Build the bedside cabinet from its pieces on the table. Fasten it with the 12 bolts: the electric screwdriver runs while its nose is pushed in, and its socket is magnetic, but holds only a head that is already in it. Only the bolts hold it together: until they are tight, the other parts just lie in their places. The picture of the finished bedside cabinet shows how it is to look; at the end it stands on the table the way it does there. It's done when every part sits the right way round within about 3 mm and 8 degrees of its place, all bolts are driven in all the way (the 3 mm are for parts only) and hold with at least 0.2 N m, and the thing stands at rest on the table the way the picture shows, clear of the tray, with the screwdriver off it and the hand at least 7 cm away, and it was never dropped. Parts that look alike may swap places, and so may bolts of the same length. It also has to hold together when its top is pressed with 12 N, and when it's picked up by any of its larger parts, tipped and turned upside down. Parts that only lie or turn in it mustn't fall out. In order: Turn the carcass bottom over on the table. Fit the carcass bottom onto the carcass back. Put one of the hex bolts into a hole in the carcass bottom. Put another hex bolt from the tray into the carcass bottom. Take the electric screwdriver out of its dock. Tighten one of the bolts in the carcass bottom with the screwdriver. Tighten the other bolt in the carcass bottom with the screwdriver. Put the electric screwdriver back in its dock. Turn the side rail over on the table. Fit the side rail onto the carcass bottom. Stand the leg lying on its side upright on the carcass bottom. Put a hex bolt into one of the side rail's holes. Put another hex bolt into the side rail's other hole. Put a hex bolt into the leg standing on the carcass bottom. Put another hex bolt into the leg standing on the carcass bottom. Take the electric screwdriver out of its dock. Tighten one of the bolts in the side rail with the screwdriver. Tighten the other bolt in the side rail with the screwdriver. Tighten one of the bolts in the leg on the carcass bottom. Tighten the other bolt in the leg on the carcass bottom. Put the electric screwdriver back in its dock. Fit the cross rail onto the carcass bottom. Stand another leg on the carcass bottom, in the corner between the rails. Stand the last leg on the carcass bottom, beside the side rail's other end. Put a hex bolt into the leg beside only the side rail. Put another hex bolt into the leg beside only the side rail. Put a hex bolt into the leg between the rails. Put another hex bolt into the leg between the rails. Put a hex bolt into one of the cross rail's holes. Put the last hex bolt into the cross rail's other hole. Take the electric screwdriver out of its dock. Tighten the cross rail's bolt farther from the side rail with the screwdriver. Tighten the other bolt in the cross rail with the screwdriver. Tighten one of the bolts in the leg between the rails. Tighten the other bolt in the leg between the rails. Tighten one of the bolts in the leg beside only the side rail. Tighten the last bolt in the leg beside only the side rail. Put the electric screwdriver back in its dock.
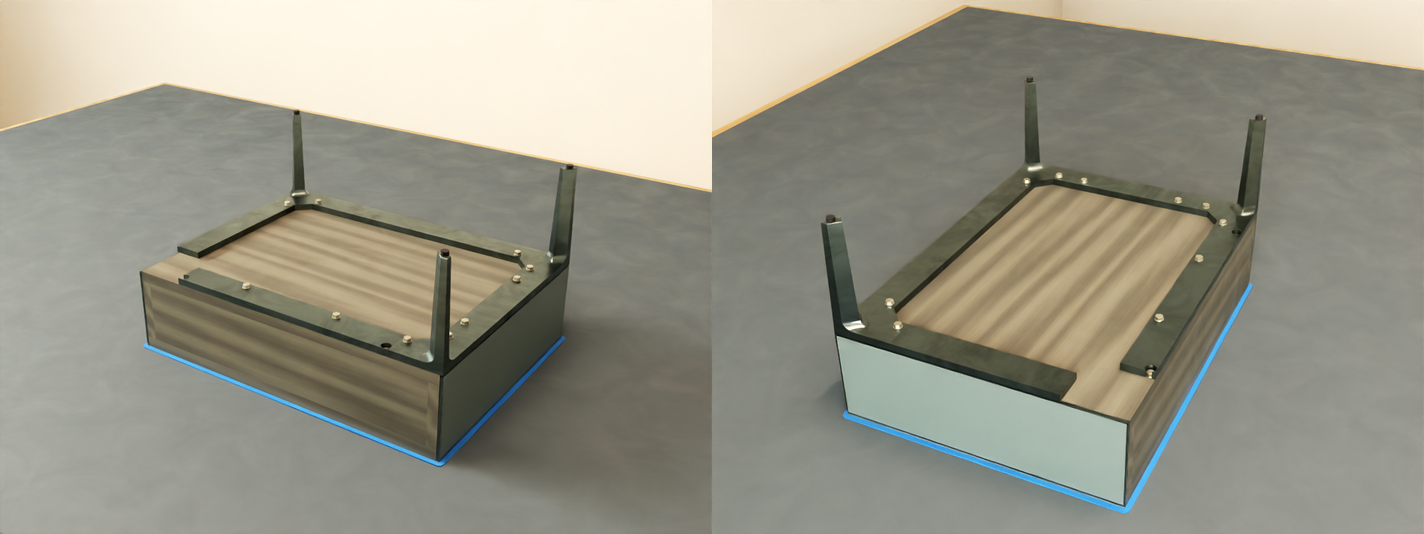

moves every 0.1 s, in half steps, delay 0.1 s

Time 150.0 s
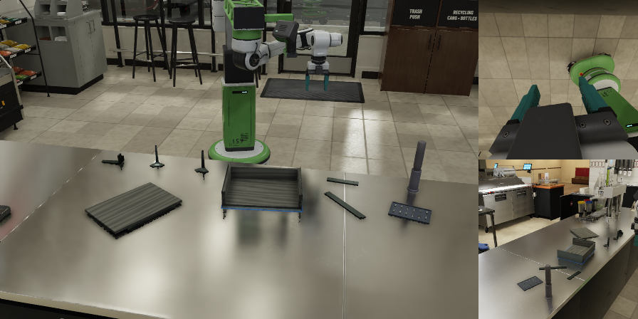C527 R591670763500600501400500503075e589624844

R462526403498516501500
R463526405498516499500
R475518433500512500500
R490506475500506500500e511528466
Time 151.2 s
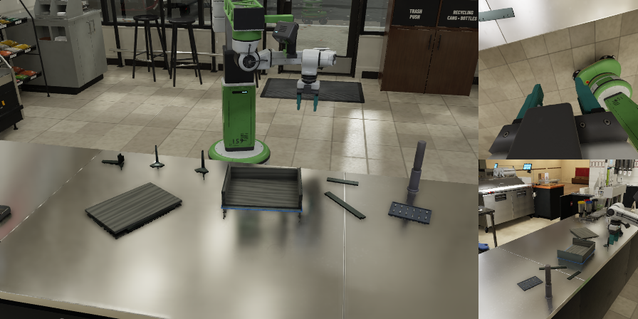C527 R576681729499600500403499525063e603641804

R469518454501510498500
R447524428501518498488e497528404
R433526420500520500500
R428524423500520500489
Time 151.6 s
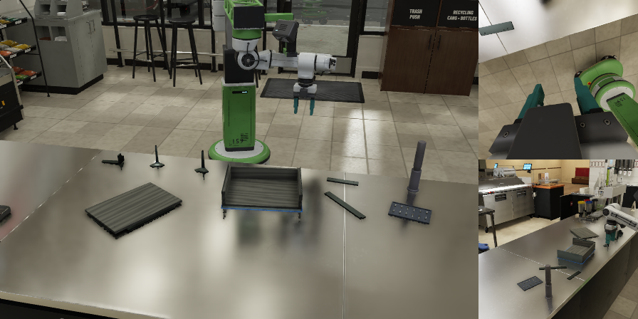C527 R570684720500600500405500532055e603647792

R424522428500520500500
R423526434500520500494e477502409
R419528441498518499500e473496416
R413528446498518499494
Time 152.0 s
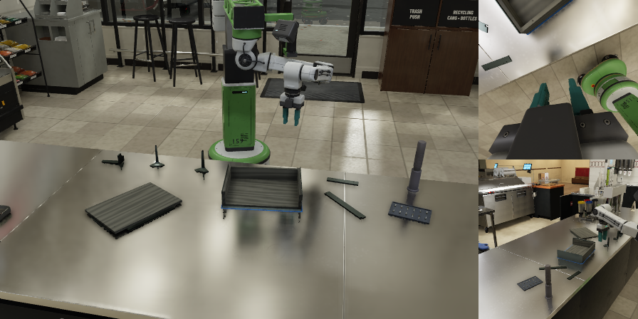C527 R554689704500600501411499546038e598649770

R409528446499520502500e463496413
R406530448499520502494
R405528454498518499500e452504417
R405526460498518499494
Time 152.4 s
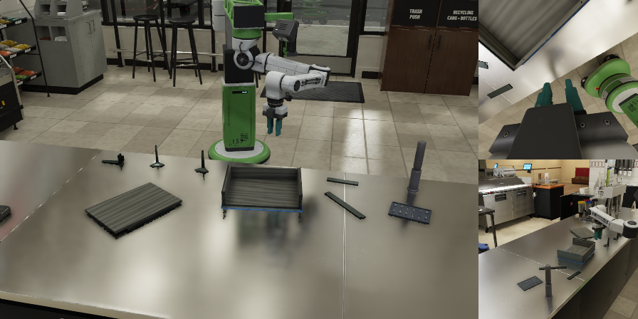C527 R535696692500600501419499558026e590649751

R408524465500518500500
R406524466499518502494e442508432
R400524473499518502500
R396524480498518499495
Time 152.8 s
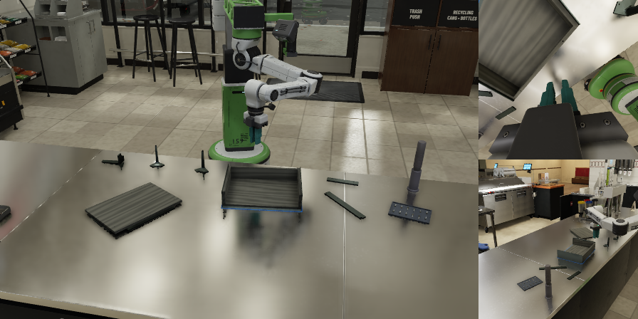C527 R514702683500600501428499569014e578651735

R399528483498518499500
R405526483499516502500
R410522486499516502500e431506455
R416518488498514499492
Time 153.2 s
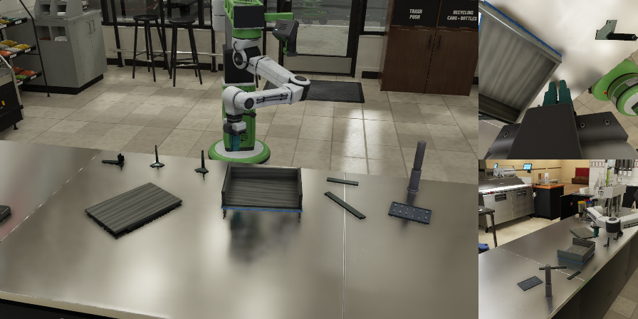C527 R492707679500600501437499578008e562654722

R433512488498512499500
R451510491499508502500
R470506496499504502500
R484504498500502500500
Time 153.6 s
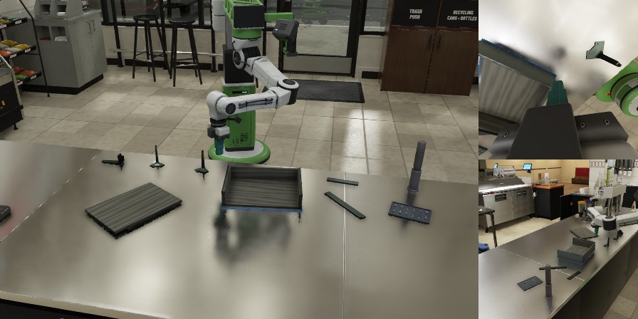C527 R477711677500600500445500583000e550655715

R494500498
hold
hold
hold
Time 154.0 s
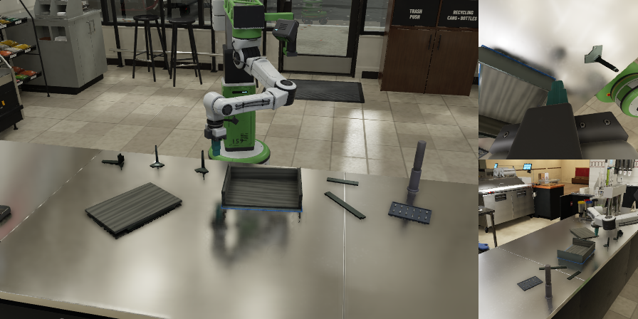C527 R475711676500600500445500584000e548655714

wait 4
B501497501
B504490504
B508481507
B512472509
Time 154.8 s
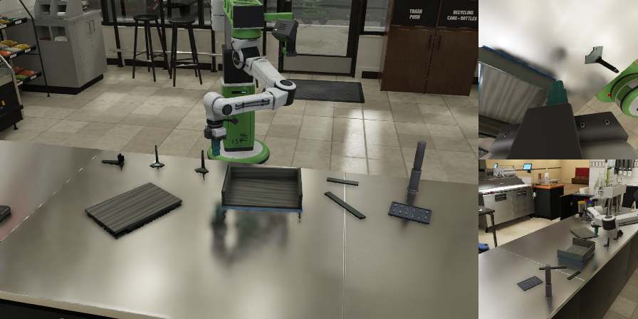C527 R474711675500600500445500583000e547655713

B516464512
B519457516
B521451518
B523446519
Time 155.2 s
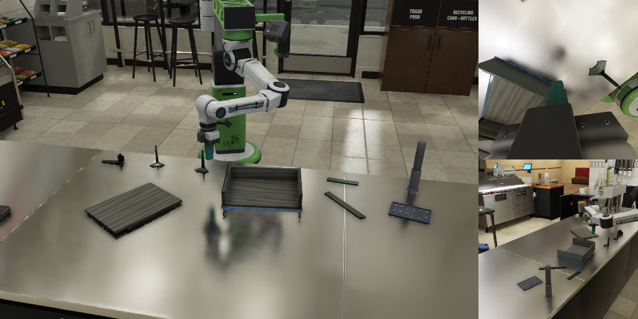C527 R467711666500600500442500581000e539655707

B525443520
B526440521
B527439522
B527440521
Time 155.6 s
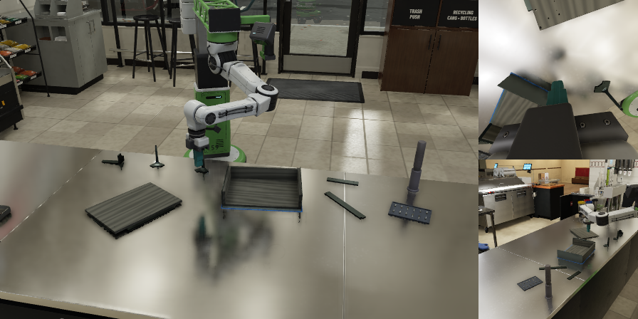C527 R457711650500600500437500577000e525655696

B525442520
B523446519
B522451518
B519457516
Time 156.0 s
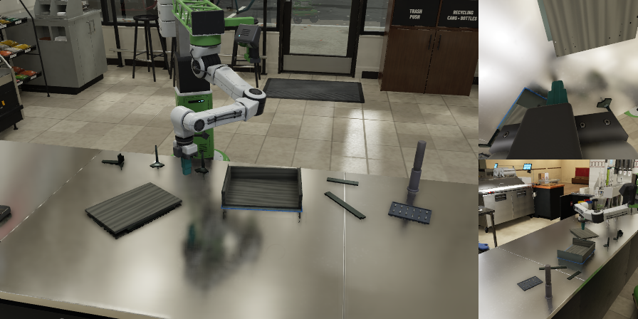C527 R447711634500600500432500573000e513655683

B516463513
R499498502 B512471510
B508480507
B505490503
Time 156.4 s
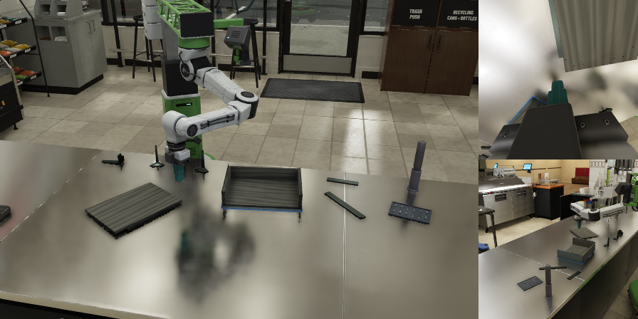C527 R441711623500600500429500570000e505655675

hold
hold
hold
hold
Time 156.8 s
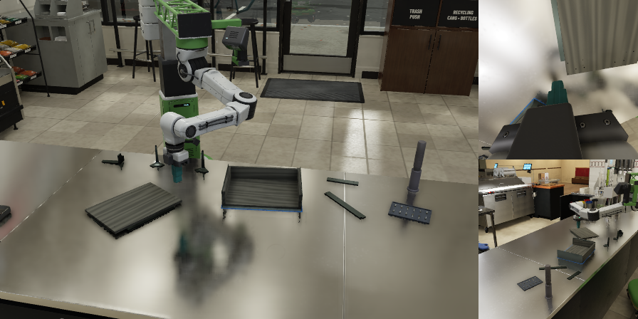C527 R440711621500600500429500570000e504655674

hold
hold
hold
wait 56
R500508500
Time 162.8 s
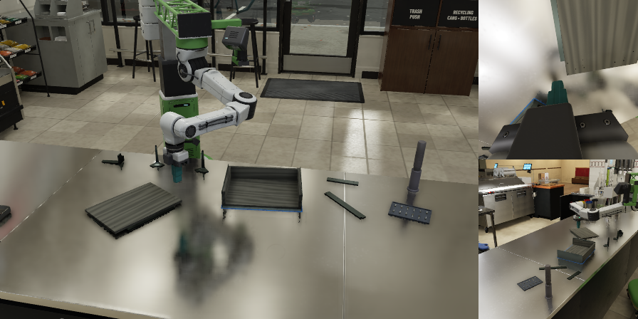C527 R440711621500600500429500570000e504655674

R499522502
R499540502
R501556504
R503566505500502500500
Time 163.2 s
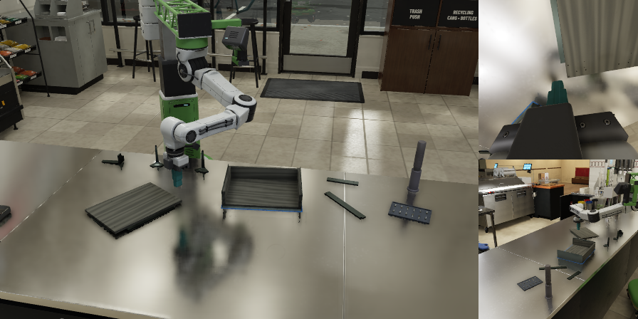C527 R440718621500600500429500570000e503658674

R505568505
R505556503e500524508
R502538501
R500522500
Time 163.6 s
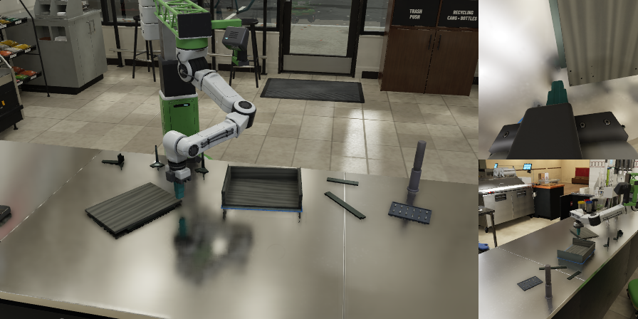C527 R441731622500600501429500571000e503665676

R498514501
R499508502
hold
hold
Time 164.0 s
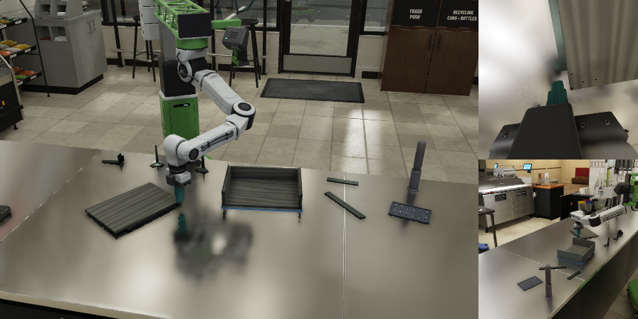C527 R441734622500600500429500571000e503667677

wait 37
R500500500
R499510502
R498522506
R498528508
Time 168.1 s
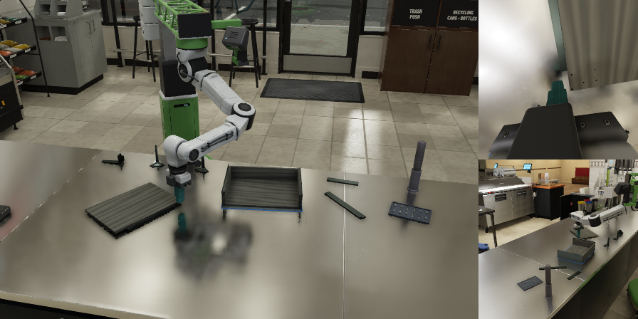C527 R441735623500600500429500571000e502668677

R496526507
R492520508
R489510511
R488502520500494500500
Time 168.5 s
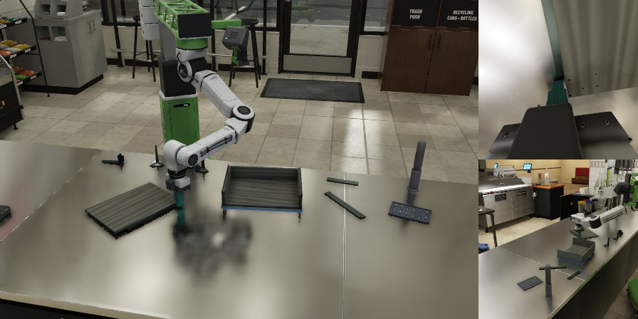C527 R440740624500600500429500571000e502671678

R490498528500490500500
R487500542500486500500e511506513
R484502552500480500500
R482500557500478500500
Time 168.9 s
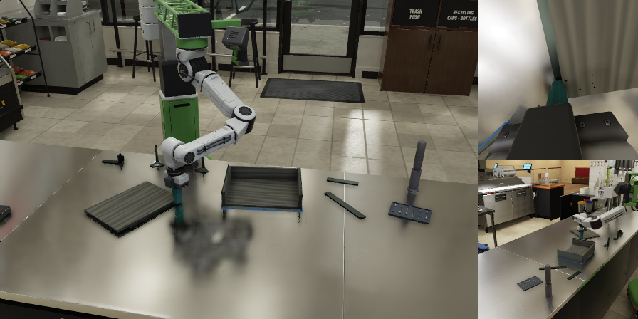C527 R437740631500600500423500564000e503672680

R480500559499478502500
R476500558502476501500e507516514
R472502557502476501500
R470502556500478500500
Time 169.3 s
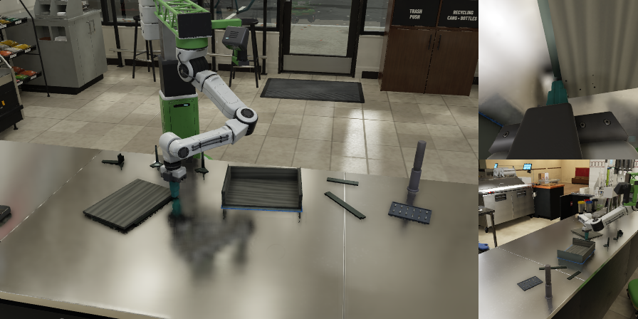C527 R433741644500600500413500550000e505676684

R468504558500478500500
R464504557502476501500
R460504556502476501500
R459500551500478500500e480524499
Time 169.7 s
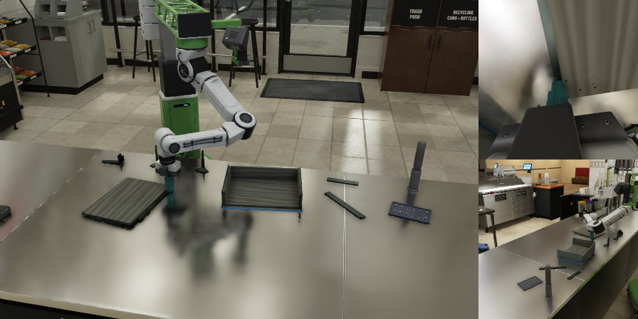C527 R426741656500600500406500534000e503681686

R458498549500478500500
R456498546500478500500
R455498544501476502500
R452498541501476502500
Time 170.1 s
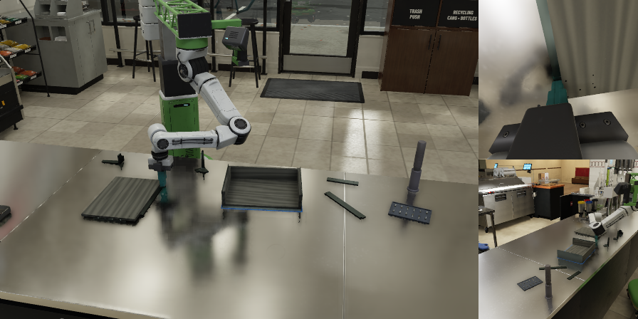C527 R417741666500600500402500517000e498687685

R450498538500478500500e460512481
R448498538500478500500e461494469
R451498536500478500500
R449500534500478500500e455502475
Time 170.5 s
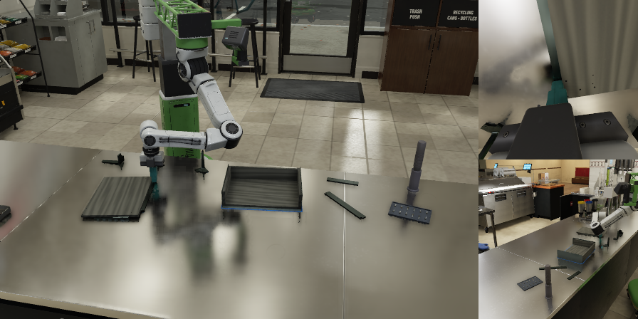C527 R406740675500600500400500500000e489690682

R447502534499476502500e451498472
R447500529499476502500e447500475
R443498526502478501500e443496474
R442498522500478500500e440498478
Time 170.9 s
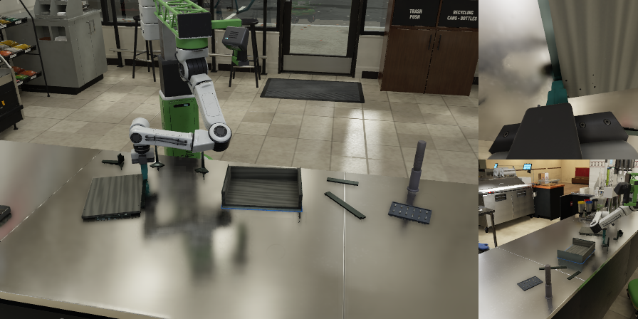C527 R395741682500600500402500483000e478690676

R440500521499476502500
R440500523499476502500e436500483
R439498521500478500500e434488476
R440496515500478500500
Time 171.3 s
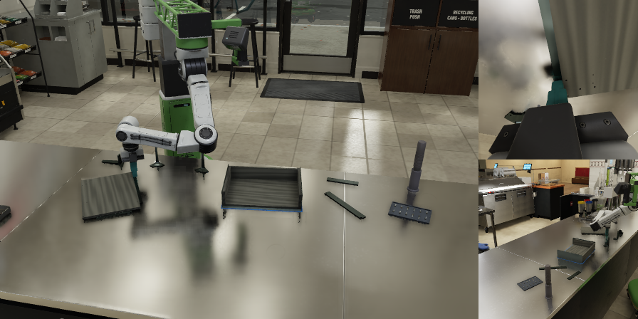C527 R382740686500600500406500466000e464691672

R441496511499478502500
R442498509499478502500e441508503
R440498507500476500500
R439500502500476500500
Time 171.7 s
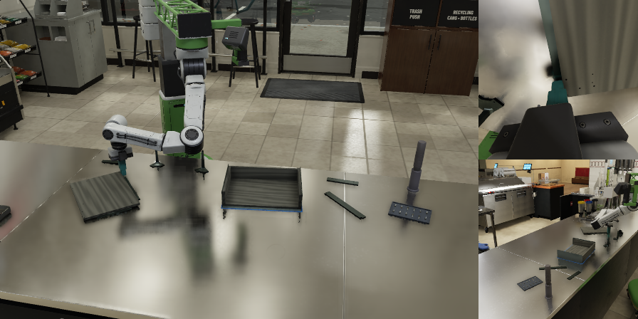C527 R369740689500600500413500450000e451691671

R440504500499478502500
R440506498499478502500e445498506
R441508497500480500500
R447504496499482502500
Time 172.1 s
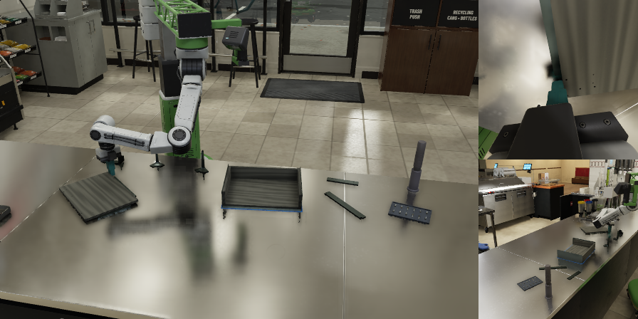C527 R356741689500600500423500436000e438692672

R459502497499486502500
R471500499499490502500
R480500499499492502500
R490500499
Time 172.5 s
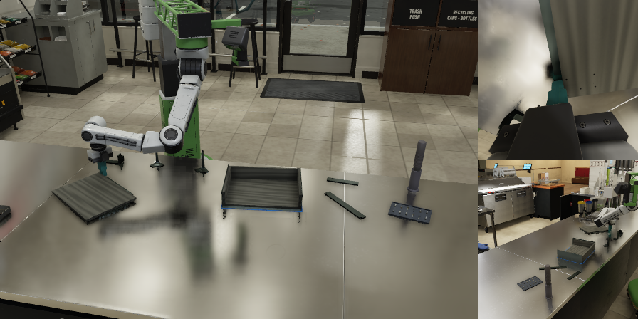C527 R348741688500600500430500429000e429691673

R496498499
hold
hold
hold
hold
hold
hold
hold
hold
hold
hold
hold
R500500500
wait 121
R500496500
R503482503
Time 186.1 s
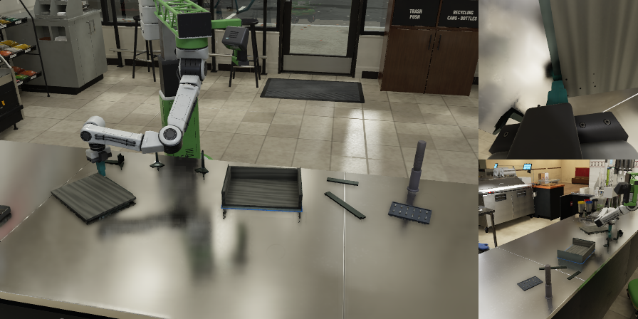C527 R347741688499600500431500428000e428691674

R510466503498504499514
R521464485496516507506e529482479
R531470461494532515508
R539480440490544520500
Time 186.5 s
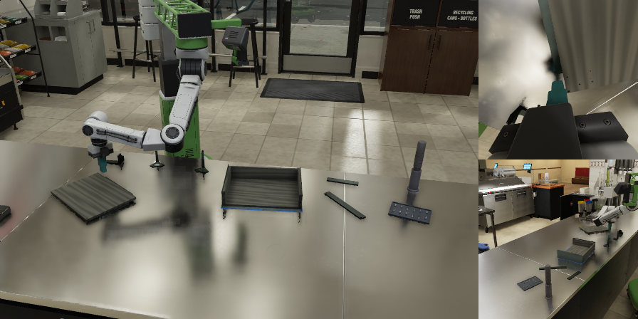C527 R350735686495600498425495434002e431689671

R542490430490552522507
R544496427491556525500e610492492
R545494431493556527512
R547492432497556528500
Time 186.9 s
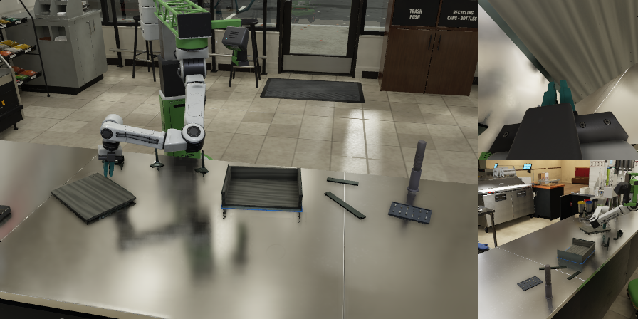C527 R359733671477597497408477469014e452687668

R547490434499556527504
R549488432501556527500
R553488435505556528504
R554488438509556527500
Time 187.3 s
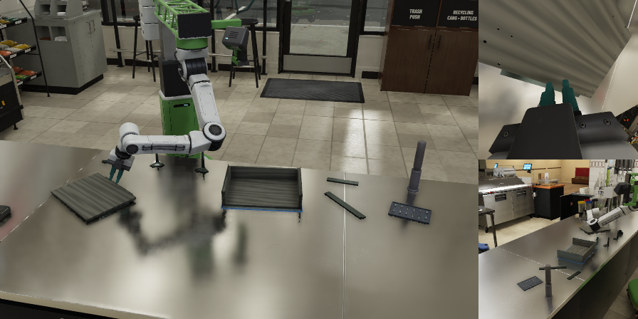C527 R370730657458590510410457508022e472688672

R553486440510556525504
R553486440512558524500e493480486
R555488440515558521503
R553488442516554519500
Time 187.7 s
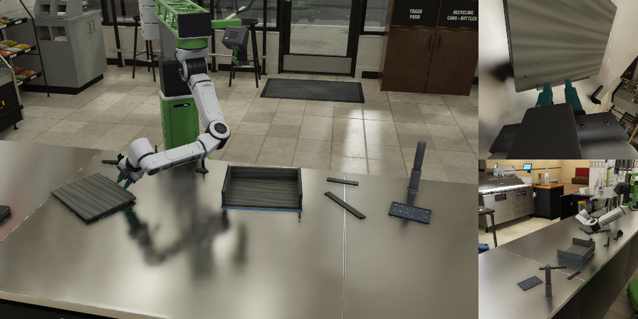C527 R382727643452579538430440537029e476686672

R547494448516548519500
R532506465511532513500
R517520484505518505500
R508524494
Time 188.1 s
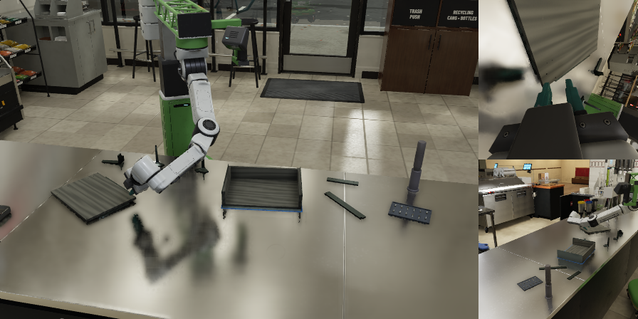C527 R391727634457569559450428548029e466680666

R504520499500502500504
R502512501
hold
hold
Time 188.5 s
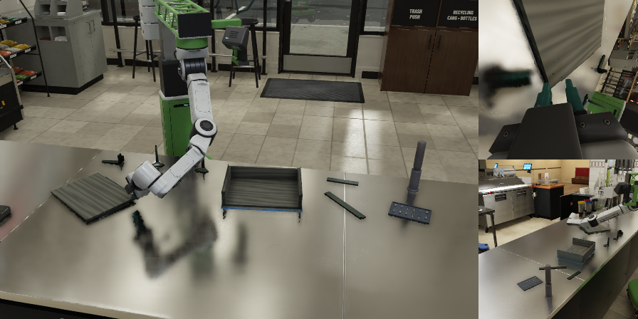C527 R392731633458568560452427549029e463681666

R499498502499500498504
R499498502501500498497
R500500500500500500500
hold
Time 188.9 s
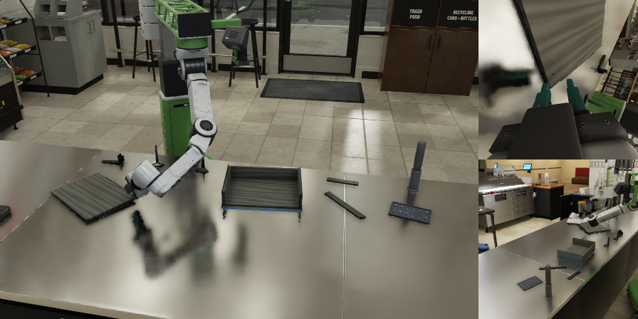C527 R392731633459569560451428549033e463681665

hold
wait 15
Re503492497
Re508482492
Re511474489
